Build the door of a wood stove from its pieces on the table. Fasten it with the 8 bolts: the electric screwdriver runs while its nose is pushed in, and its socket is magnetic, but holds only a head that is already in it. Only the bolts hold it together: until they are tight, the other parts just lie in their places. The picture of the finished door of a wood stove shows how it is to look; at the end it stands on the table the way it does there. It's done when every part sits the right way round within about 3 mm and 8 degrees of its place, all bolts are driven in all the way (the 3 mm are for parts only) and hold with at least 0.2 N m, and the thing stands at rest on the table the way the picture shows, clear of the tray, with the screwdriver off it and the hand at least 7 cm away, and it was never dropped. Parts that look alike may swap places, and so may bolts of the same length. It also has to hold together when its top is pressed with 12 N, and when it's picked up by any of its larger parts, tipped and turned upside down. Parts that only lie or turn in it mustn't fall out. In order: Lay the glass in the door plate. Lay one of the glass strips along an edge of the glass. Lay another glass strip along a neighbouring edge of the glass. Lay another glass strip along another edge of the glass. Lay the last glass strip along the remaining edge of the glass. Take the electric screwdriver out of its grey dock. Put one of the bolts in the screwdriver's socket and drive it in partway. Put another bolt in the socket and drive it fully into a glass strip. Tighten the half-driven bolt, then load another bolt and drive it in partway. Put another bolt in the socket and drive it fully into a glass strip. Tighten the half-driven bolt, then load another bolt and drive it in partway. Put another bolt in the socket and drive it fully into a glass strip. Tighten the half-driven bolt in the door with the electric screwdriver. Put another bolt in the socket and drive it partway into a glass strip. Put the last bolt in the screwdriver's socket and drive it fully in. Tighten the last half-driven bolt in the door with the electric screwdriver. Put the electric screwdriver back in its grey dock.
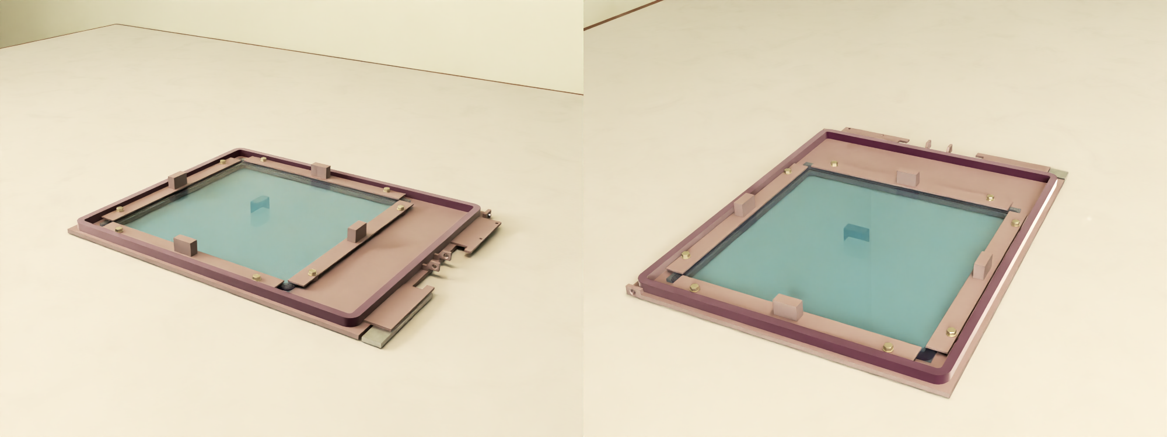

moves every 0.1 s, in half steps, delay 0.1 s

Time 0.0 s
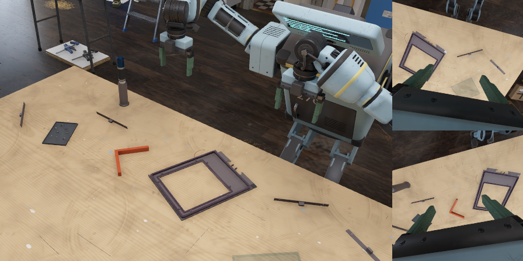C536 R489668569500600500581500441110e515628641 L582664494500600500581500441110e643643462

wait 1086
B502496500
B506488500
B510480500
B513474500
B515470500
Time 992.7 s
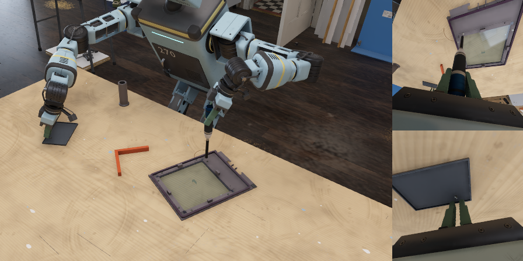C536 R361743563466594501494499400010e383671637 L517697530457590498506500400030e608660567

R499510503500510500500
R500508500500506500500
R500506500
R500504500
hold
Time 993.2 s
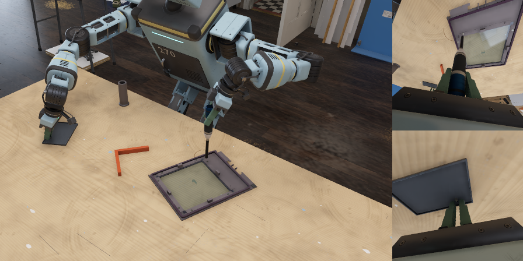C536 R361745563466594504487499401010e385673635 L517697530457590498506500400030e608660567

R500502500
hold
R500502500500500500490
hold
hold
hold
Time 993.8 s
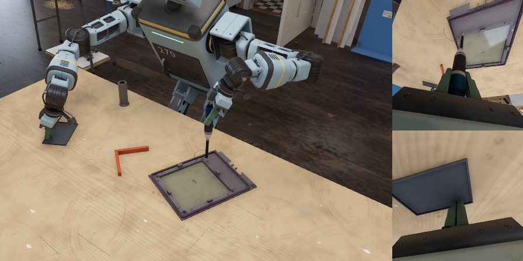C536 R361745563466594504487499401002e385673635 L517697530457590498506500400030e608660567

hold
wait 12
R500492500 L489496506501500502500
R500476500 L472490517501500504500
R506458505501502497500 L451484530502500506500
R520450517499506492500e476464518 L431482541504498507500
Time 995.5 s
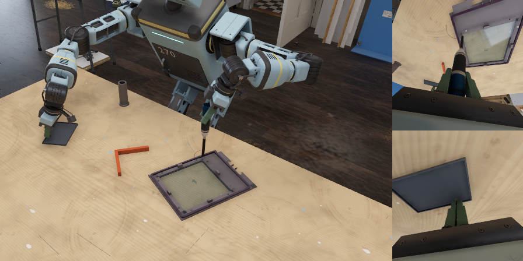C536 R361743563466594504487499401002e384672635 L514696532455590498506501400030e607661566

R539456532497510484500 L419480549505498509500
R557470547497512476500 L411476551506500511500
R568478556495516470500 L409474552506500511500
R575484558494518468500e456492560 L410474554506500511500
R577486557492516469500 L413474555506500511500e424514451
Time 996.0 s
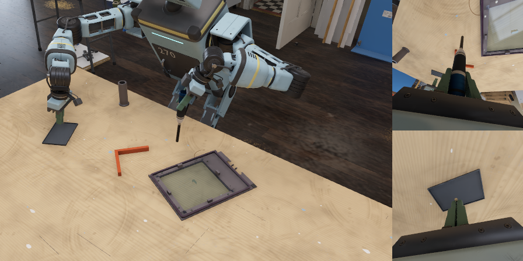C536 R375733574485599503476499403002e374666646 L490690546448585502507506400030e593668553

R577484557492516469500 L412474553506500511500
R576482555490518468500 L409474552506498511500
R578486553490516468500e472508563 L410476554506498511500
R582488545487514466500 L412476553506500511500
R582490535487514464500 L411476551506500511500
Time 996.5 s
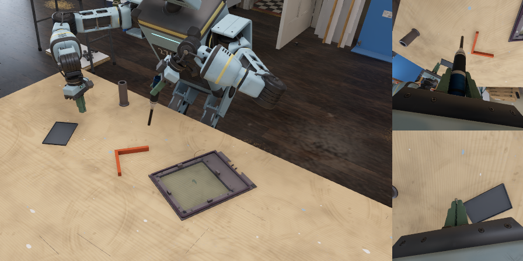C536 R395728588512599494462499407002e365666663 L466684560440580505507512401030e570671541

R579498519487512464500 L411476549505500509500
R571502500485508467500 L413476551505500509500
R562504489486504469500 L420478546504498511500
R551504482488502475500e501524504 L432484543503498510500e427492500
R540504481490500480500 L446494534504500507500
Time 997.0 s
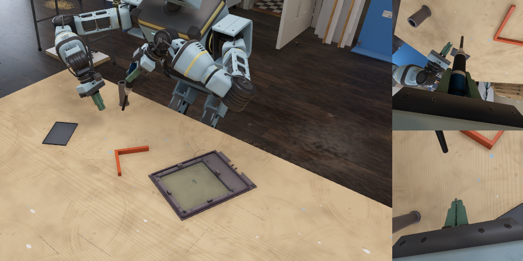C536 R414728590540589480455500411002e362673672 L443678573433574508507516402030e543671536

R531504484491500484500 L460508525
R524504488492500488500 L473518515
R517504493495500491500 L486520509501500502500
R510502497 L495514504
R504500499499500498500
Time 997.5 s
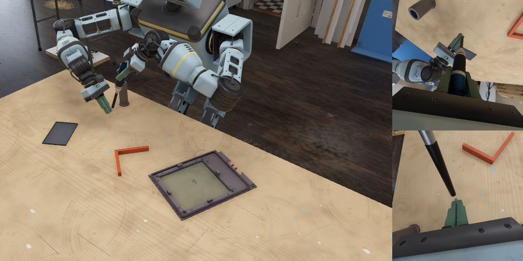C536 R421729587550583474455500411002e363678672 L434682578431572509506518402030e533673537

R502500499
hold
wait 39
L500500500
L500502500
L498504501
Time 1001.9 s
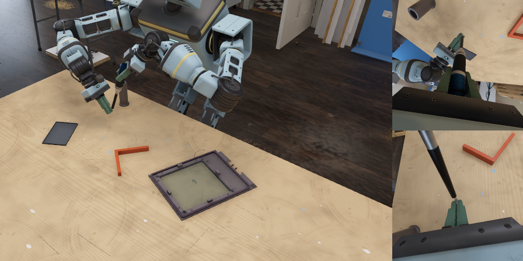C536 R421729586550582474455500411002e363678671 L434682578431572509506518402030e533673537

L498506501
L498508501
R500498500 L498508501
L496506501
L496504501
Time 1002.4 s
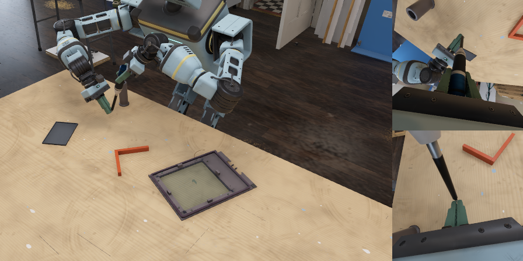C536 R421729586550582474455500411002e363678671 L434684578431572509506518402030e533675537

L498502501
L500502500
L500502500
hold
L500502500500498500500
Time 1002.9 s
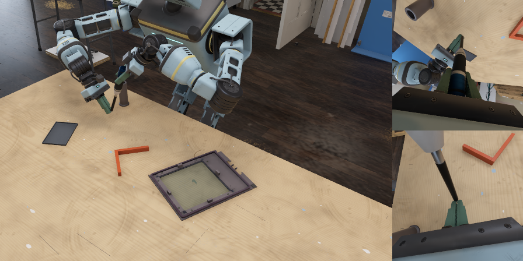C536 R421729587550583474455500411002e363678671 L433685578431572509506518402030e533675538

L500502500504486499500
L499502498509472495500
L501502496511464494500
L501502496511464494500
L501502496511464494500
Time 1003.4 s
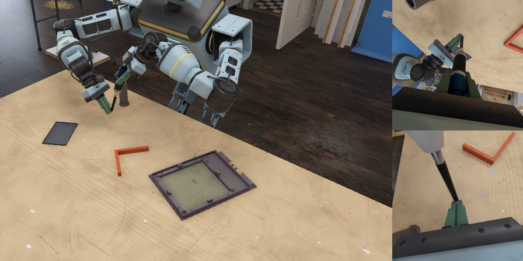C536 R421729586550583474455500411002e363678671 L433686578433574500527524407030e530674538

L501500497511464494500
L501500497511464494500e474484504
L501500497511464494500
L501500497511464494500
L503500497511464494500
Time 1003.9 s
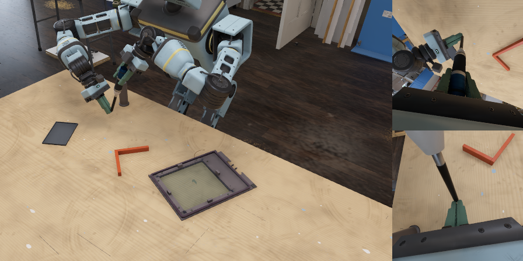C536 R421729586550582474455500411001e363678671 L434686577439578486557531424030e523672539

L503500497511464494500
L503502497513464494500
L504502499510464493500
L504502499510464493500e473484508
L504502499510464493500e481468506
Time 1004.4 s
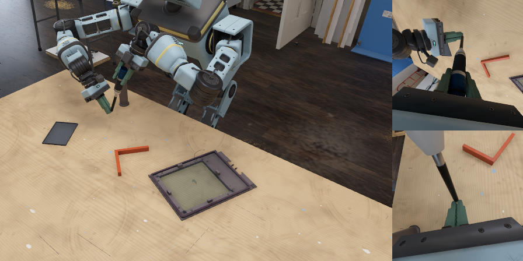C536 R421729586550583474455500411002e363678671 L434686576449583477578534448030e516670541

L504500499511466494500e489452504
L504500499507478496500
hold
hold
hold
hold
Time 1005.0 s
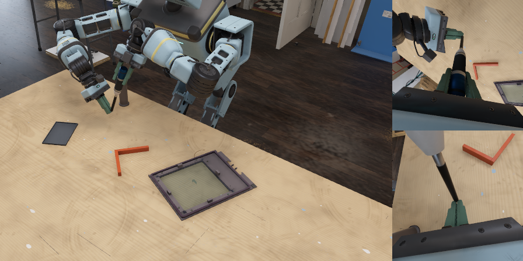C536 R421729586550582474455500411002e363678671 L435687576458587473589534471030e513663542

hold
L500500500499500498500
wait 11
R500500500500500500515
R500500500500500500508
hold
hold
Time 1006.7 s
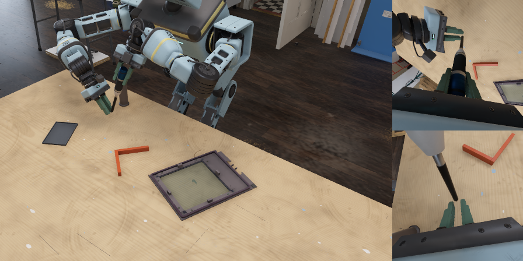C536 R421729586550582474455500411015e363678671 L435687576459587473590533470030e512663542

hold
hold
hold
hold
hold
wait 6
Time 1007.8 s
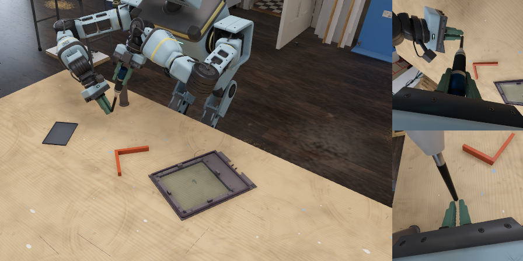C536 R421729586550582474455500411009e363678671 L435687576459587472590533470030e512663542

hold
hold
hold
hold
hold
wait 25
